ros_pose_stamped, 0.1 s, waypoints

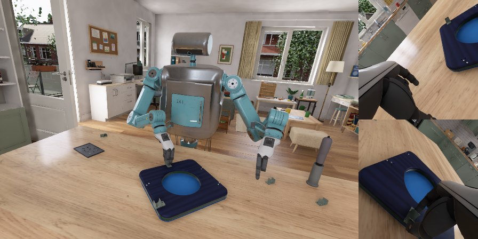R 431 0 44, 1 2 -100, 68 73 2, 11, tips 15 29 124, 15 65 125, 7 45 63. L 458 399 116, 0 0 -100, -97 23 0, 51, tips 15 -1 125, 16 -91 125, 6 -44 74. Base. Camera 1134 258 497, -91 -28 -30, -31 95 7
right_pose: {position: {x: 0.4306, y: 0.0002, z: 0.0444}, orientation: {x: -0.366, y: -0.931, z: -0.008, w: 0.000}}
right_gripper: {position: 0.0112}
right_thumb: {thumb_x: 0.0153, thumb_y: 0.0286, thumb_z: 0.1241}
right_index: {index_x: 0.0152, index_y: 0.0647, index_z: 0.1247}
right_middle: {middle_x: 0.0069, middle_y: 0.0450, middle_z: 0.0627}
left_pose: {position: {x: 0.4579, y: 0.3987, z: 0.1156}, orientation: {x: -0.621, y: 0.784, z: 0.002, w: 0.001}}
left_gripper: {position: 0.0510}
left_thumb: {thumb_x: 0.0154, thumb_y: -0.0012, thumb_z: 0.1247}
left_index: {index_x: 0.0156, index_y: -0.0908, index_z: 0.1255}
left_middle: {middle_x: 0.0062, middle_y: -0.0436, middle_z: 0.0742}
base: {forward: 0.0000, left: 0.0000, turn_left: 0.000}

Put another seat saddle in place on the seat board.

right_pose: {position: {x: 0.4314, y: 0.0000, z: 0.0556}, orientation: {x: -0.366, y: -0.931, z: -0.008, w: 0.000}}
right_gripper: {position: 0.0157}
right_thumb: {thumb_x: 0.0153, thumb_y: 0.0256, thumb_z: 0.1241}
right_index: {index_x: 0.0153, index_y: 0.0676, index_z: 0.1247}
right_middle: {middle_x: 0.0069, middle_y: 0.0440, middle_z: 0.0647}
left_pose: {position: {x: 0.4021, y: 0.4405, z: 0.1004}, orientation: {x: -0.483, y: 0.876, z: 0.001, w: 0.001}}
left_gripper: {position: 0.0299}
left_thumb: {thumb_x: 0.0154, thumb_y: -0.0164, thumb_z: 0.1245}
left_index: {index_x: 0.0156, index_y: -0.0751, index_z: 0.1254}
left_middle: {middle_x: 0.0060, middle_y: -0.0433, middle_z: 0.0749}
base: {forward: 0.0000, left: 0.0007, turn_left: 0.000}
